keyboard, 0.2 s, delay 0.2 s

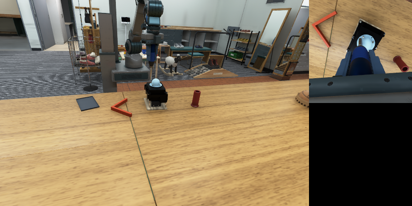R -4 189 859, 0 100 0, 76 0 65, 33. Base. Camera 458, 3 47 88, 100 -6 0

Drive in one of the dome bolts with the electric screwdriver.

> d3 f3 w3 x33
